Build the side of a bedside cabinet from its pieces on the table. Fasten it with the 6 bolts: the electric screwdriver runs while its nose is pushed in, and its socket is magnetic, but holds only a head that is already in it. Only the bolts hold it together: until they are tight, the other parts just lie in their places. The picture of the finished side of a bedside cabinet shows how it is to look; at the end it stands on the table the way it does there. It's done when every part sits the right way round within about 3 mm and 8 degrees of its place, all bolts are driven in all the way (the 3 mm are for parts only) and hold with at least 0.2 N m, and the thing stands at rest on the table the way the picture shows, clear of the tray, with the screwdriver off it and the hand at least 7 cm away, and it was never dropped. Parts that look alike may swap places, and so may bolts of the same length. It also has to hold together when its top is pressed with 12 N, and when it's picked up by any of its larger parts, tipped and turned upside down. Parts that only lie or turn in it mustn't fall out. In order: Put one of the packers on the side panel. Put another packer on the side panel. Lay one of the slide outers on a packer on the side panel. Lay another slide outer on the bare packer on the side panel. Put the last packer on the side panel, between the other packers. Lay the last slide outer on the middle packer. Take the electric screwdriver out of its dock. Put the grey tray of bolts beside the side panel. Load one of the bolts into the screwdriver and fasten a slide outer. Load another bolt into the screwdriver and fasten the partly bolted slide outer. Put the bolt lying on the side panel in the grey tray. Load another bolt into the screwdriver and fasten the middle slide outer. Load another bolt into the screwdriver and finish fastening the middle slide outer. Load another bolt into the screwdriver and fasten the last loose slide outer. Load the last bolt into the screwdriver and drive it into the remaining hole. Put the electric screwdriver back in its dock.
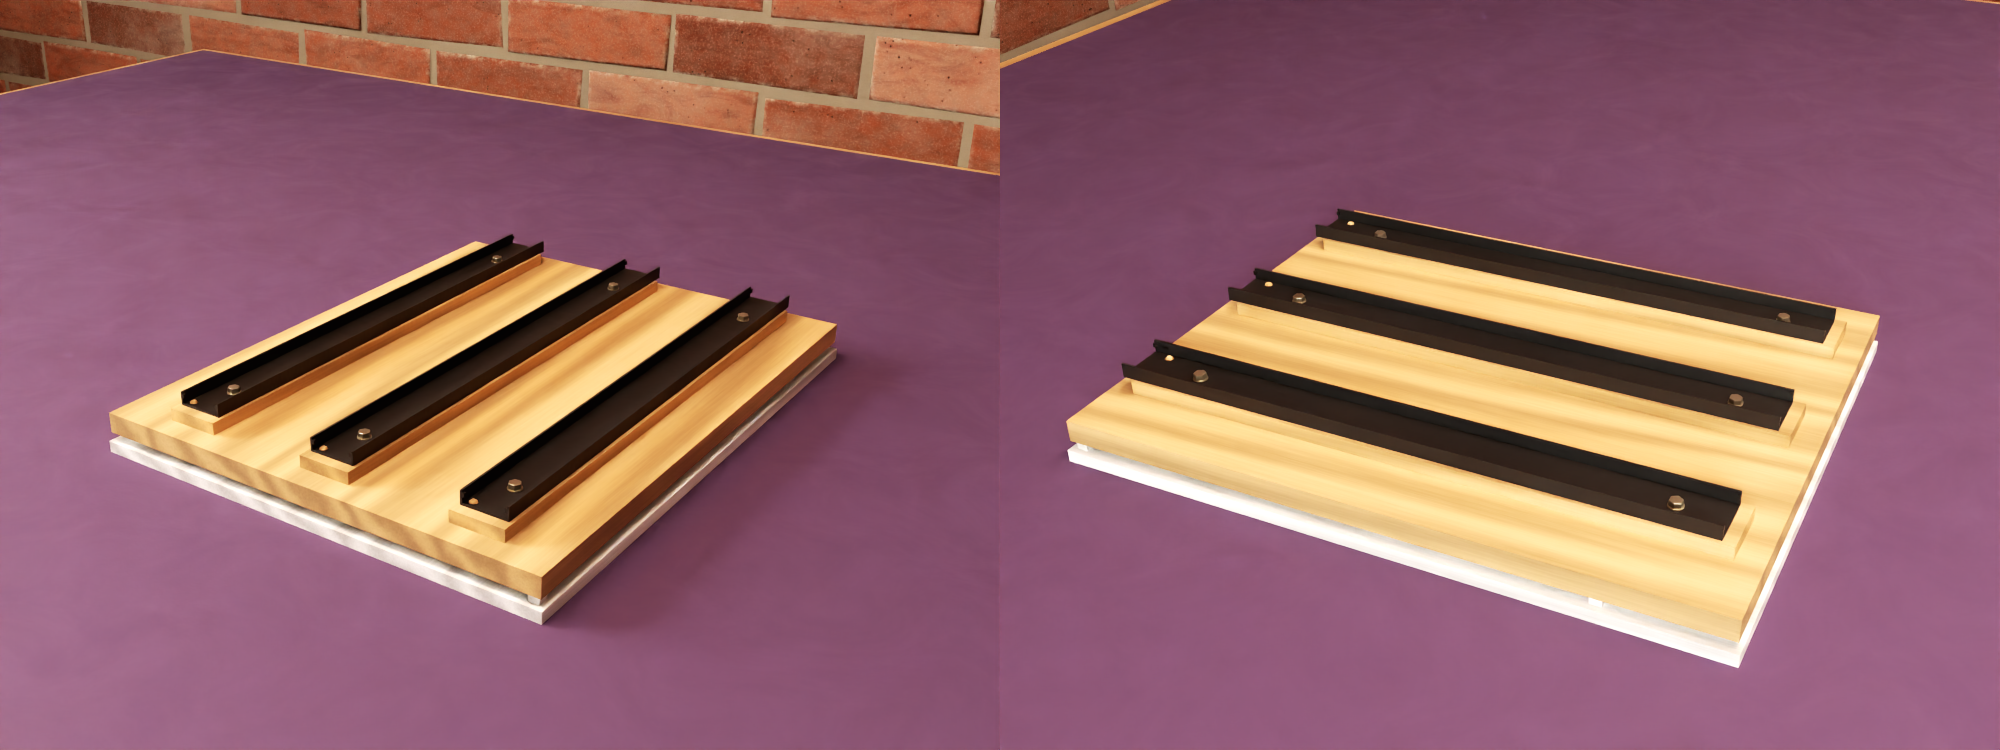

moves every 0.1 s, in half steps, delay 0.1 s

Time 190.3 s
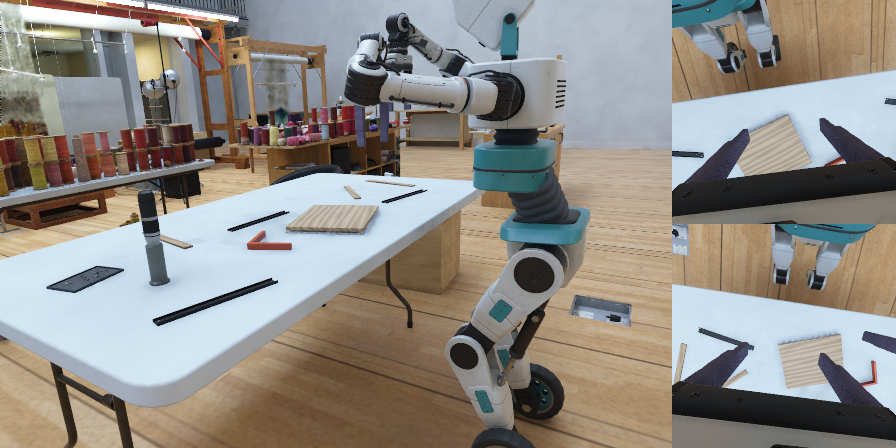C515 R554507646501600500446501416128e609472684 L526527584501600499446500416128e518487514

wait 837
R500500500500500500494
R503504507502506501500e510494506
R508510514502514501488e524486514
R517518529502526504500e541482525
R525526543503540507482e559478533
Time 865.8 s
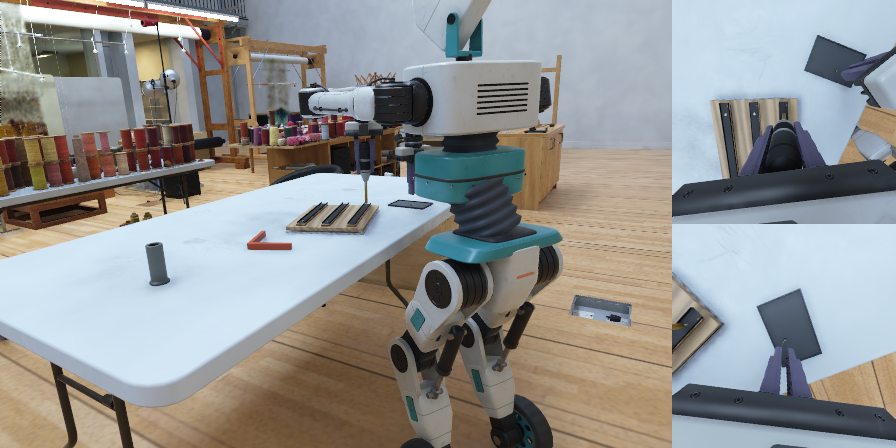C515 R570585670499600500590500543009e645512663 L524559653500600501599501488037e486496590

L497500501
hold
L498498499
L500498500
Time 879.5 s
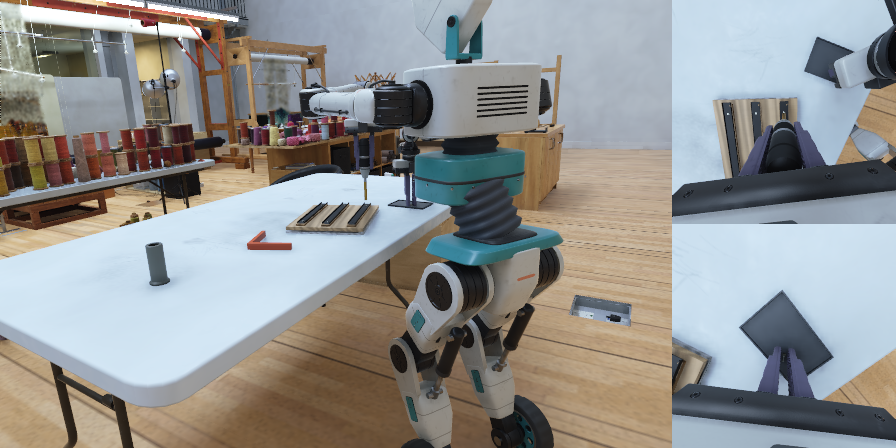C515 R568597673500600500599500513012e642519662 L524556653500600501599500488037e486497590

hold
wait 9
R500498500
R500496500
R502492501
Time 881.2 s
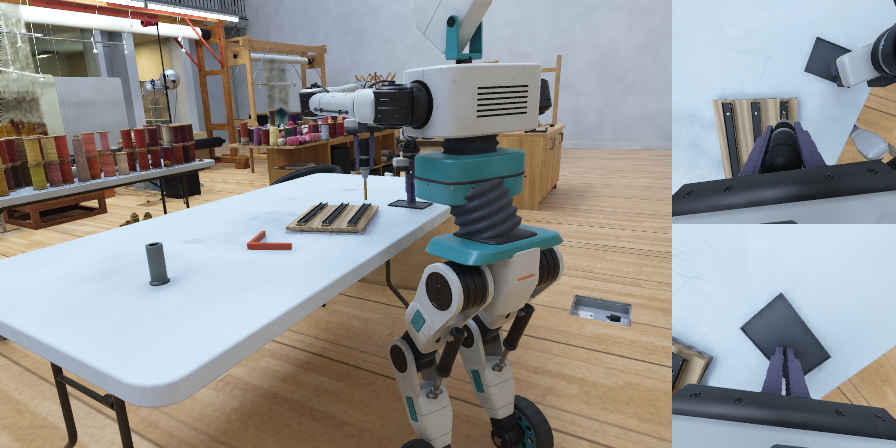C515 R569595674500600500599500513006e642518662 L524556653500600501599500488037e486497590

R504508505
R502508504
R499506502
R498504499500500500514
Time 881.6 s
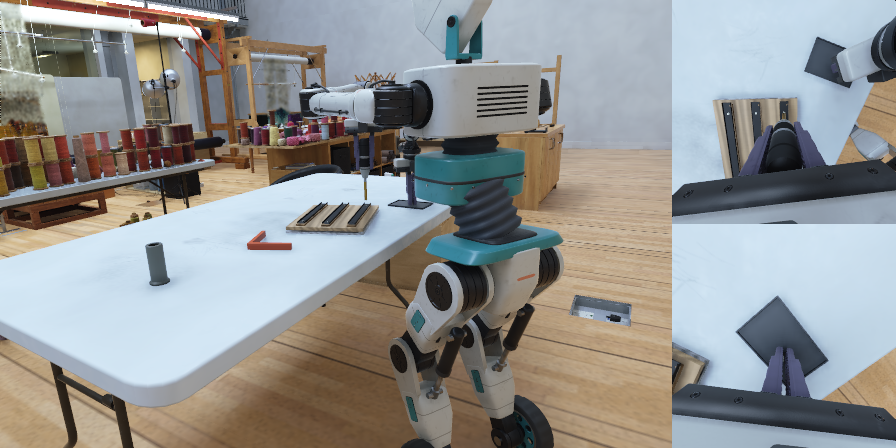C515 R569596676500600500599500513006e642519662 L524556653500600501599500488037e486497590

R500500500500500500506
hold
R500500500
hold
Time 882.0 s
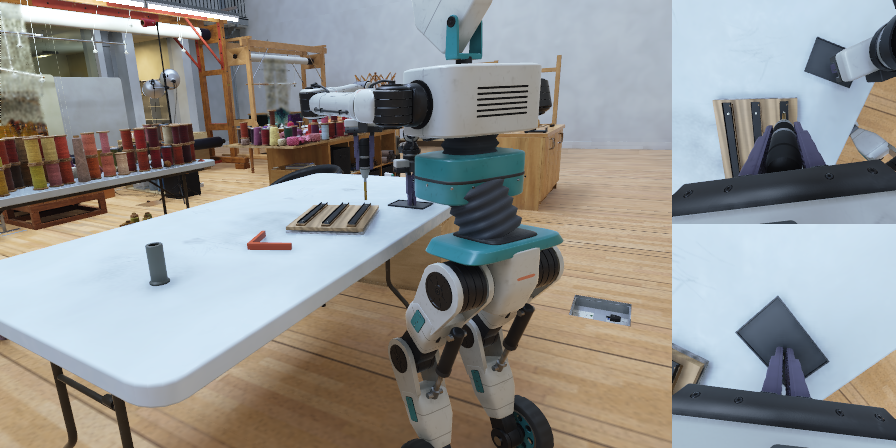C515 R569596676500600500599500513009e642519662 L524556653500600501599500488037e486497590

hold
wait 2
R501498498
R501494498
R500488500
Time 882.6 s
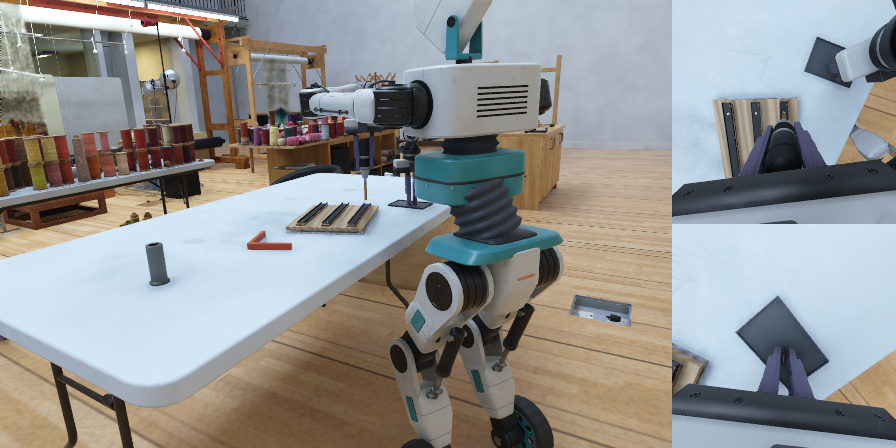C515 R569596676500600500599500513012e642519662 L524556653500600501599500488037e486497590

R501482498
R503474495
R503468490
R500466488
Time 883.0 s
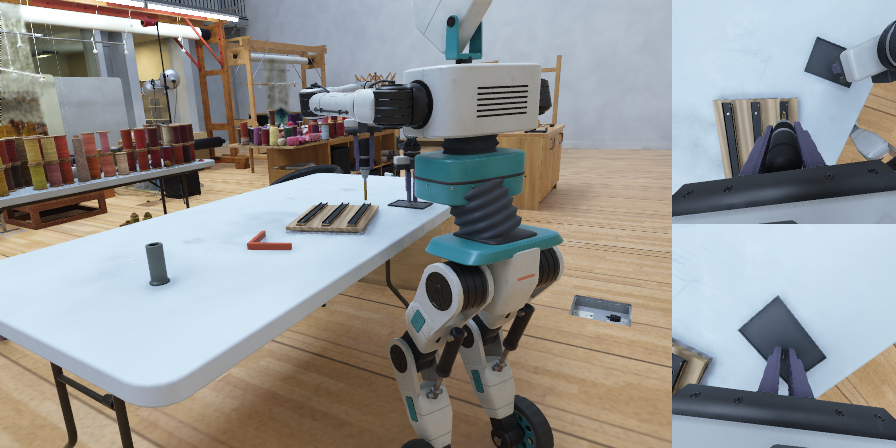C515 R570593675500600500599500513012e643517662 L524556653500600501599500488037e486497590

R501470487
R502476489
R501482491
R500490496
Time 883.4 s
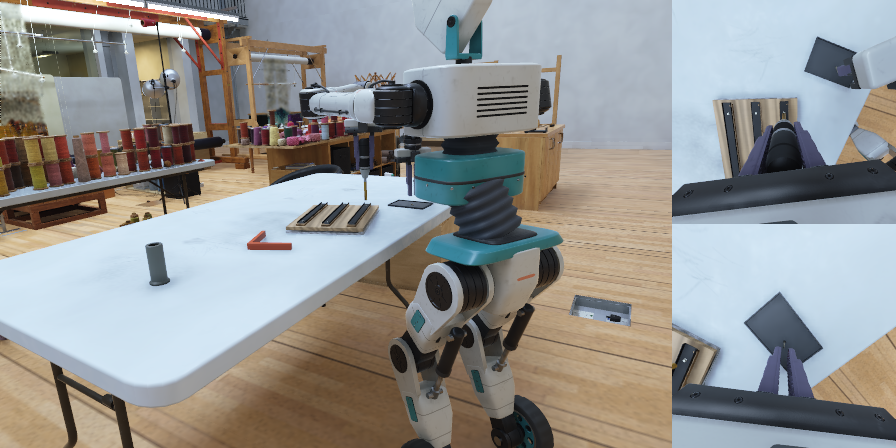C515 R570586673500600500599500513012e644515663 L524556653500600501599500488037e486497590

R501496498
hold
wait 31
R500502500500500500503
R500508500500498500500
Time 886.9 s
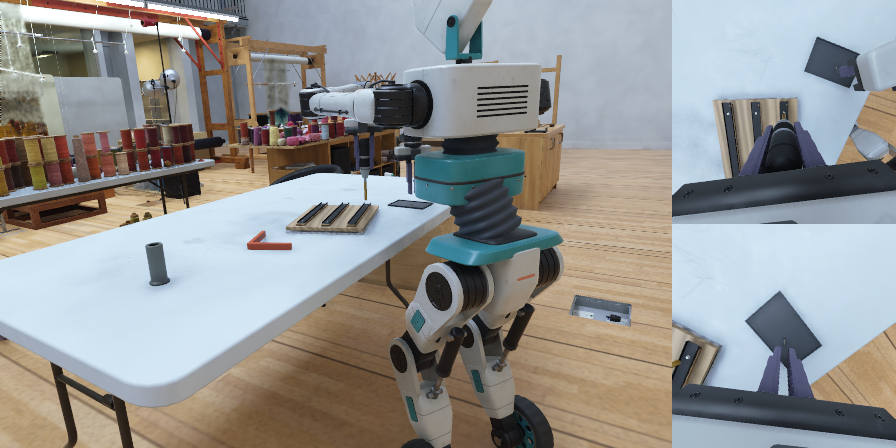C515 R570585672500600500599500513012e644514663 L524556653500600501599500488037e486497590

R500516500
R500526500500496500500
R500532500500494500495
R500532500502494501500
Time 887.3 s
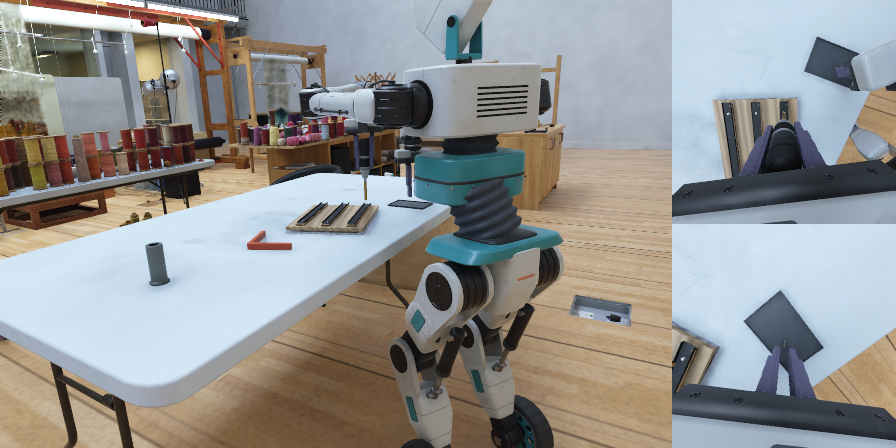C515 R570588672500600500599500515015e644516662 L524556653500600501599500488037e486497590

R500530500502496501500
R500524500500498500504
R500518500
R501512498
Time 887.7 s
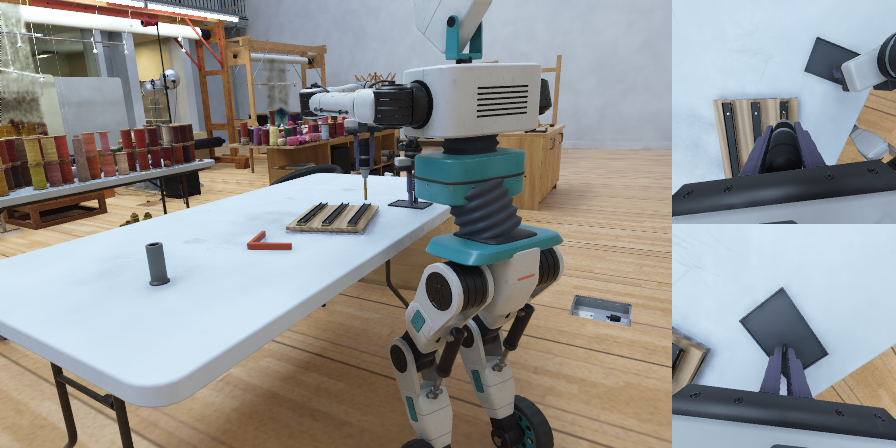C515 R570595672500600500598500518009e644519662 L524556653500600501599500488037e486497590

R501508498
R500504500
R500504500
R500504500500500500491
hold
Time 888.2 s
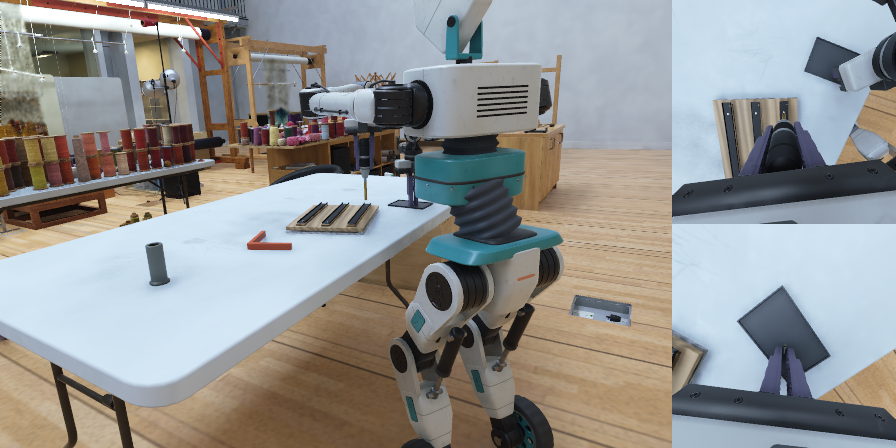C515 R570597672500600501598500518009e644520662 L524556653500600501599500488037e486497590

hold
hold
hold
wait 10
R502498501 L503488499
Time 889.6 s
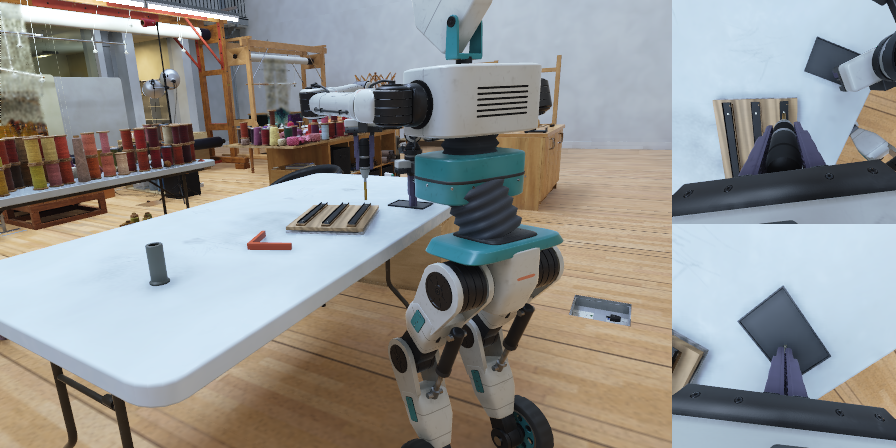C515 R570597672499600501598500518002e643520662 L524556653500600501599500488037e486497590

R502492501 L504478498
R500476500 L508460495
R498464499499498502500 L511444493
R495462497497490505500 L513432489
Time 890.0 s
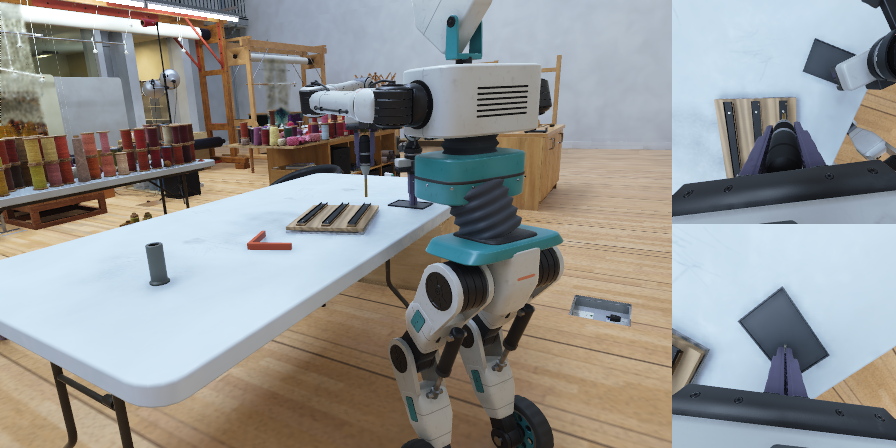C515 R570594672500600501598500518002e644519662 L524552653500600501599500488037e486494590

R489464496496482511500 L513428489
R482470491492472521500 L511444493
R475480487490460532500 L510466495e507474500
R468488488491452539500 L505490496
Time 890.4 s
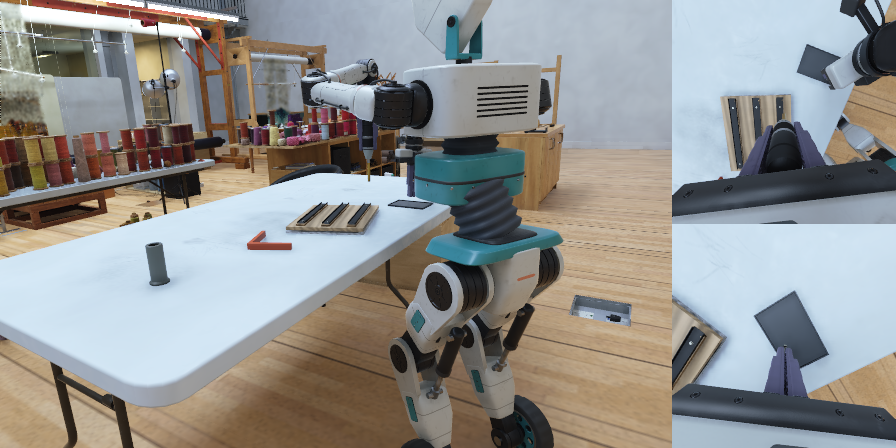C515 R567587671491599496594510532002e647516662 L527538651500600501599500488037e488488590

R464490485493448543500 L502506497e499490497
R465492484496448545500 L500514500
R465492484502450548500 L500510500
R466490487504452551500
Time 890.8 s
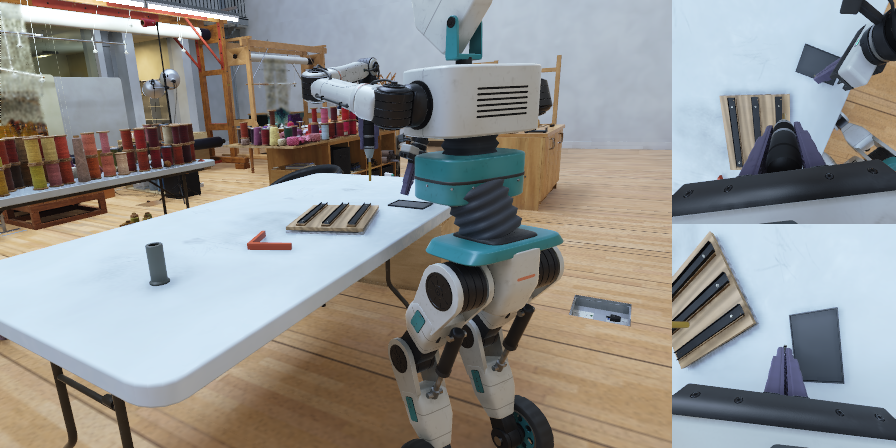C515 R560584668465592482568538563002e656521660 L528539650500600501599500488037e488485590

R466490487506454552500 L500500500
R467488485512456554500
R469488486516458554500
R470488489517462557500
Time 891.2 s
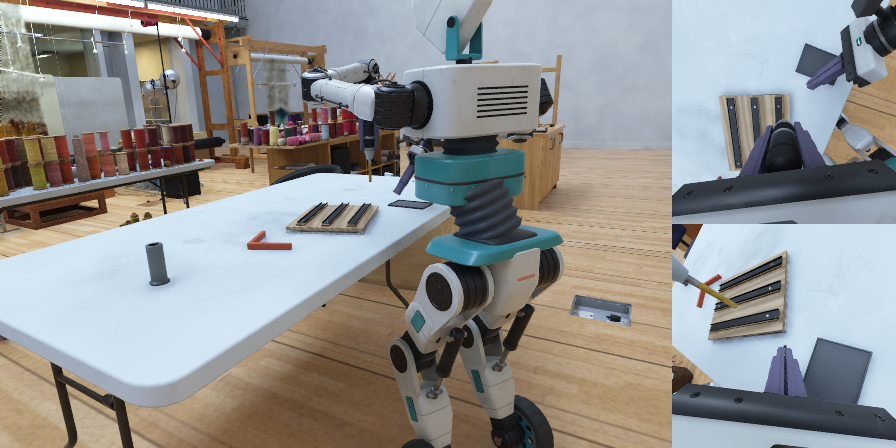C515 R552582664440574469523553582002e662529656 L528540650500600501599500488037e488486590

R469488486519466558500
R469486486523470558500
R469484486527472560500
R471486487525478559500
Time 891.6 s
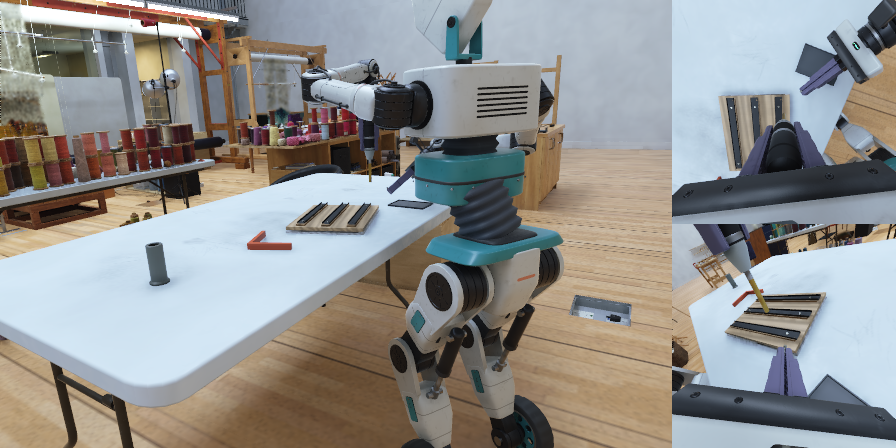C515 R545579661422548459479540589002e662540650 L528540650500600501599500488037e488486590

R471488487524482557500
R471488487520488547500
R470490484516492535500
R468494483513496522500
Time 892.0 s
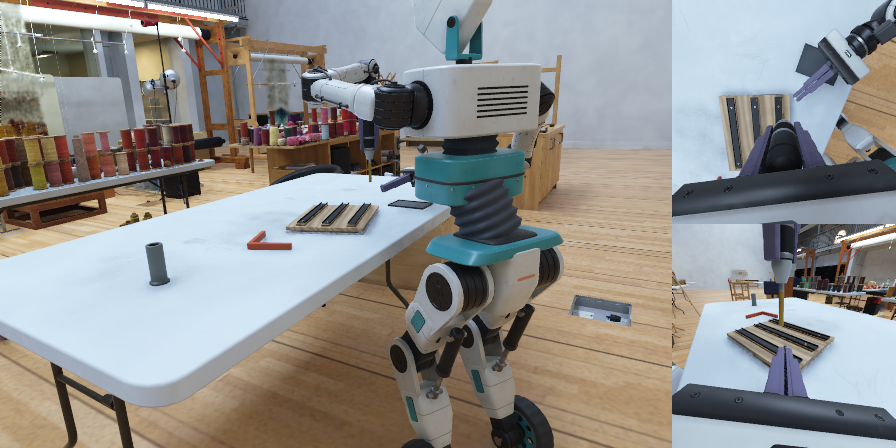C515 R538576659414521454455510589002e656551643 L528540650500600501599500488037e488486590

R466496482505498510500
R468498483
R473498483
R479498488
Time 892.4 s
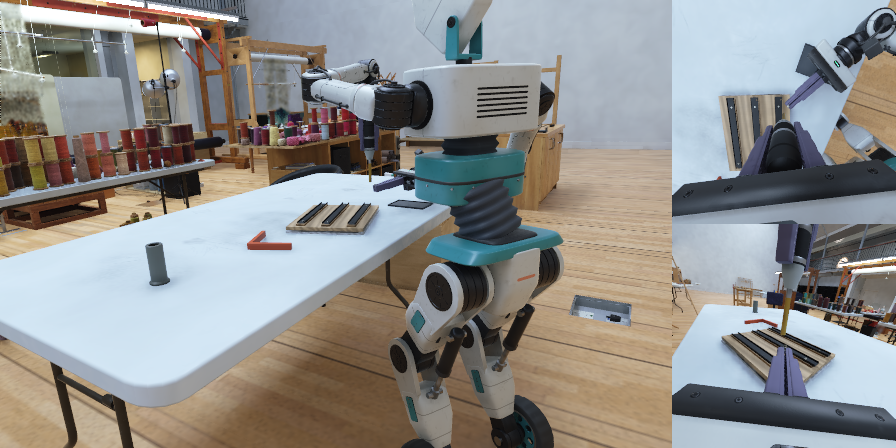C515 R531575655413514453452501588002e650555641 L528540650500600501599500488037e488486590

R488500493
R495500497
R498500499
hold
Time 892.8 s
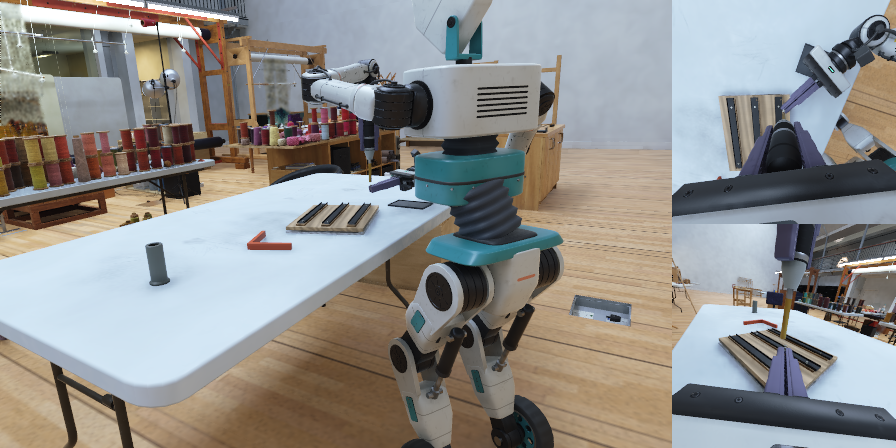C515 R528575653413514453452501588002e648555641 L528540650500600501599500488037e488486590

hold
R500500500502500501500
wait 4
L500498500
L501500503
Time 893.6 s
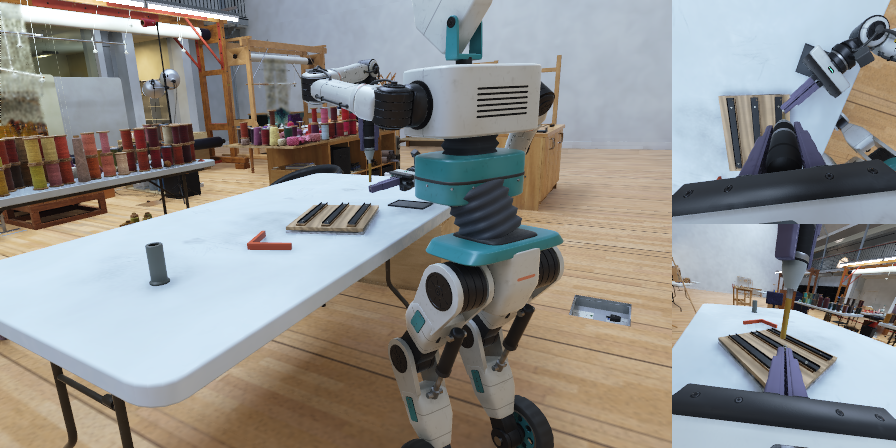C515 R528575653413514453452500588002e648555641 L528540650500600501599500488037e488486590

L500504504
L500506507
L500506507
R500498500 L501504505
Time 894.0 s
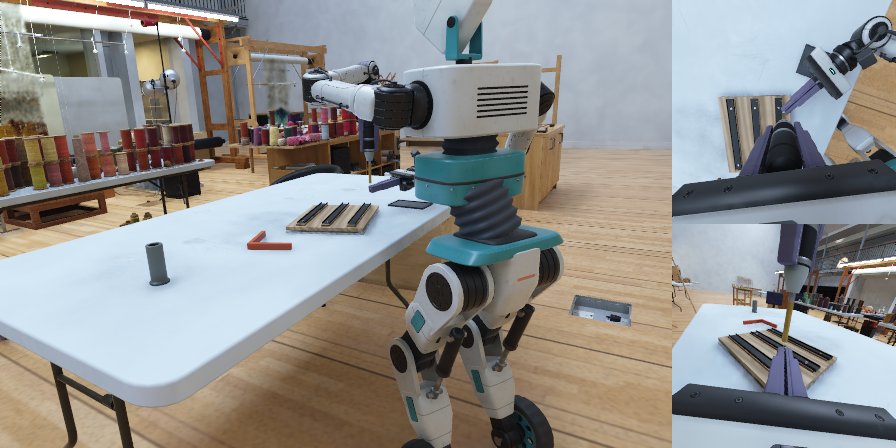C515 R528575653413514453452500588002e648555641 L528541652500600500599500488037e489486590

L502502504
L501502503
L499502502
L497502501
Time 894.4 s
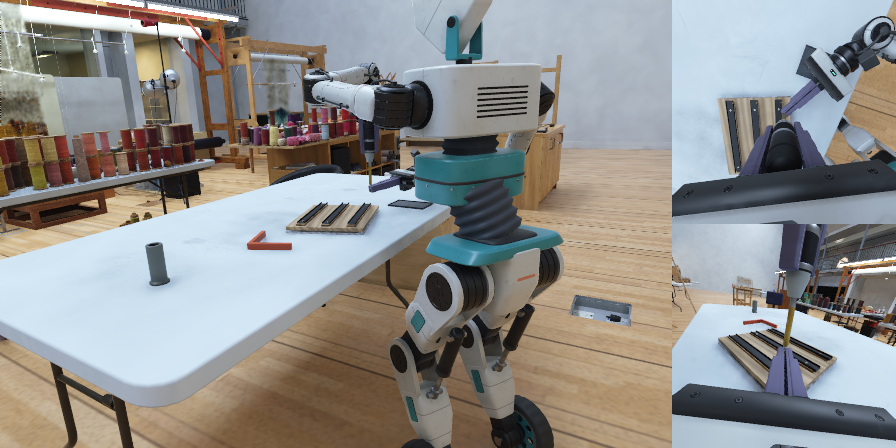C515 R528575653413514453453500588002e648555641 L528542653500600500599500488037e489487591

L498500499
L498500496
L500500496
L504500498
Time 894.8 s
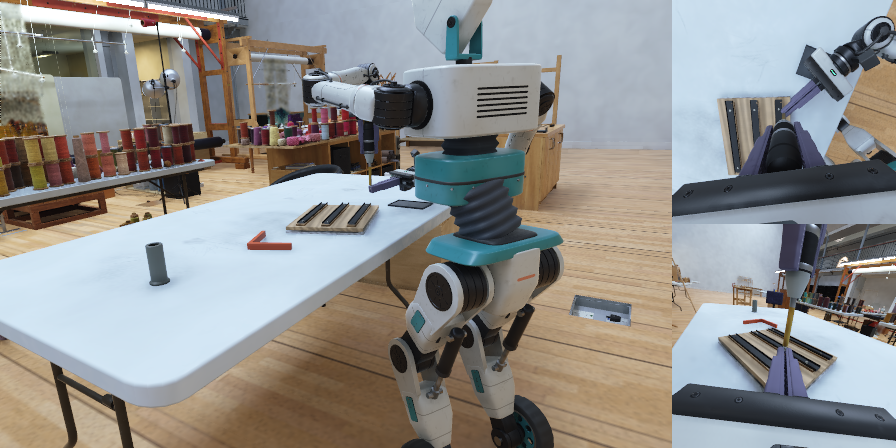C515 R528575653413514453452500588002e648555641 L528543652501600501599500488037e489487591

L504498500
L502498504
L498500503
L496500500
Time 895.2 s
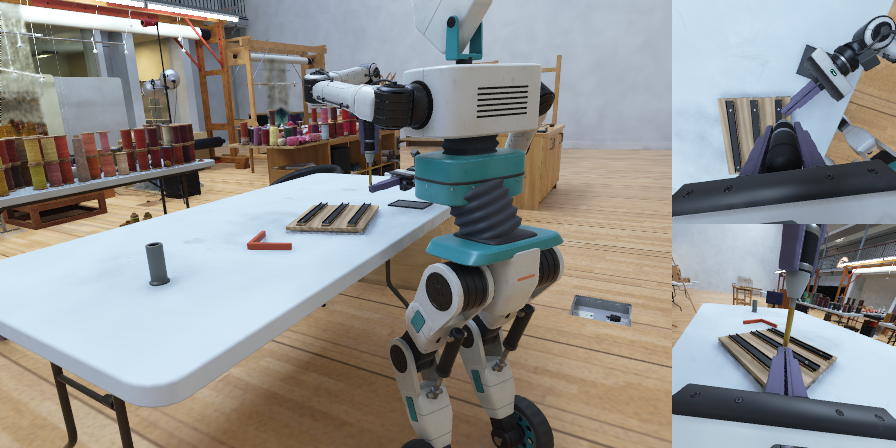C515 R528575653413514453453500588002e648555641 L528542653500600500599500488037e489487591

L498500496
L501500494
hold
L502502501
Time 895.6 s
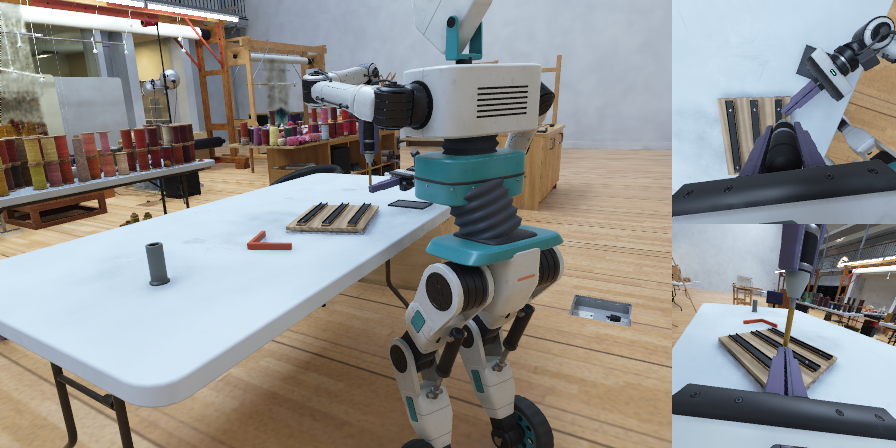C515 R528575653413515453452500588002e648555641 L528543652500600501599500488037e488487591

L501502503497478501500
L502502501500438500500
L500500500500410500500
R501498498499500502500 L500498500500400500500
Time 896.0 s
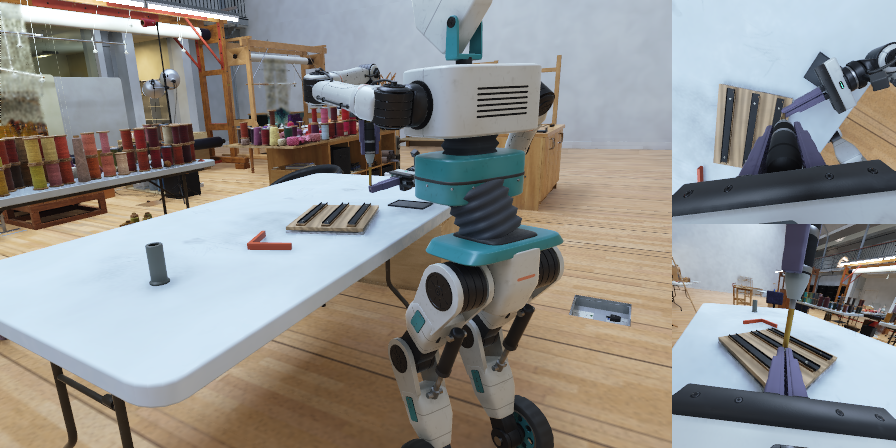C515 R528575653413515453452500588001e648555641 L529543652499600501598501519037e489487591

L500500500500400500500
R500498500 L502500501500400500500
L500498500500434500500
L501498498500496500500
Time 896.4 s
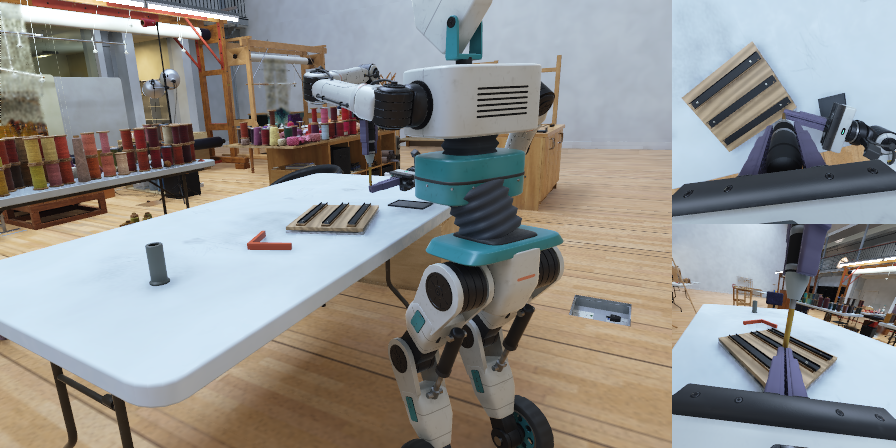C515 R528575653413514453452500588002e648555641 L529543653499600500560501580037e489486591

L503500499
L502500501500492500500
L502500501500488500500
L501500498500514500500
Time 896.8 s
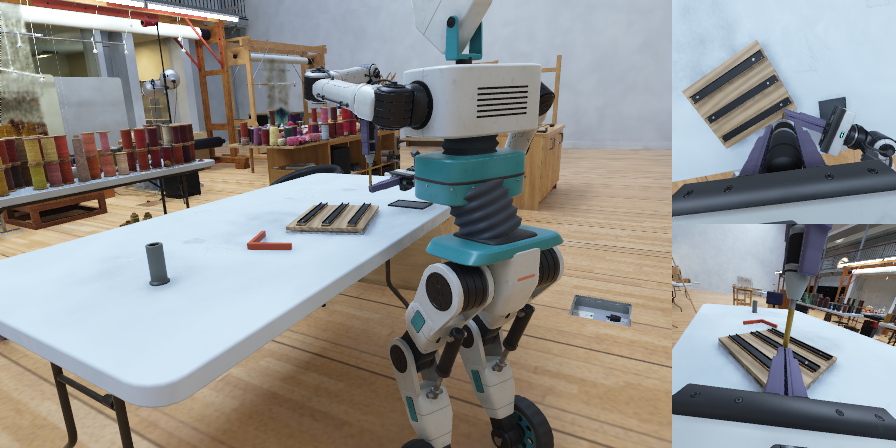C515 R528575653413514453452500588001e648555641 L529543653499600500559501581037e489486591

L501500498501522498500
L500500500501502498500
L500500500500490500500
L500500500500492500500
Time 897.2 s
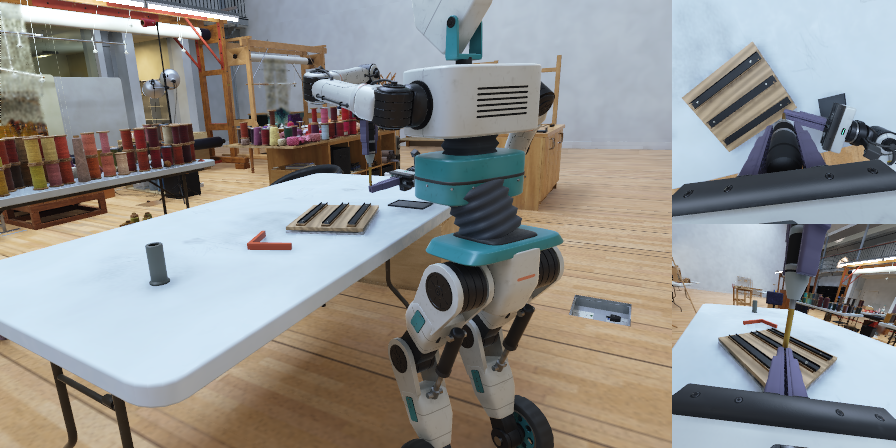C515 R528575653413514453452500588002e648555641 L529543653499600500563501577037e489486591

hold
hold
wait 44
R501500498500500500514
R501500498500500500511
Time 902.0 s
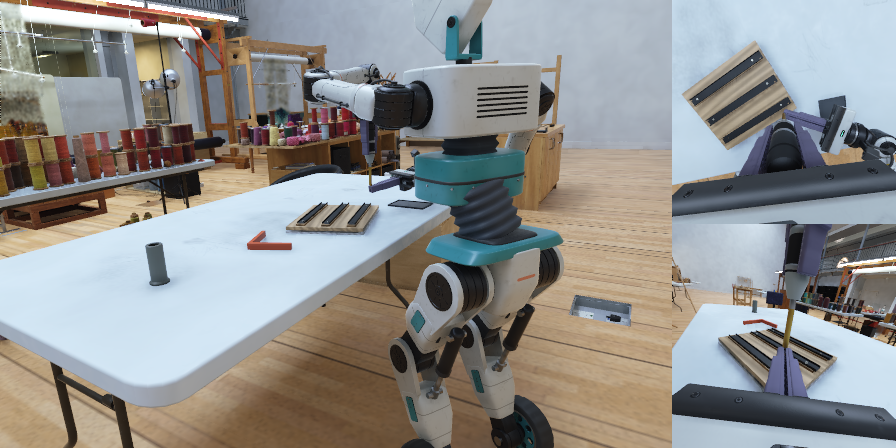C515 R528575653413514453452500588002e648555641 L529543653499600500562501579037e489486591

hold
R500498500
hold
hold
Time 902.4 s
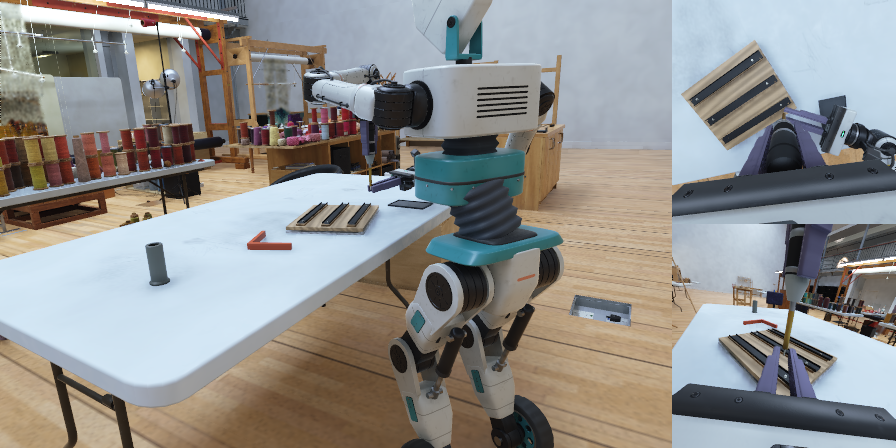C515 R528574653413514453452500588015e648555641 L529544653499600500562501579037e489486591

R502502501
R505502503
R511500504
R520500510 L501496498
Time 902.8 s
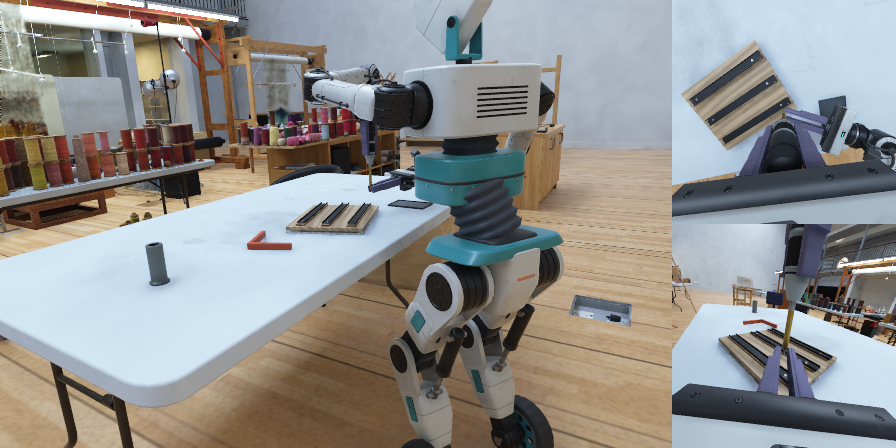C515 R529575654413514453452500588013e649555641 L529543653499600500562500579037e489486591

R525500513
R527500514
R523498512
R516498508
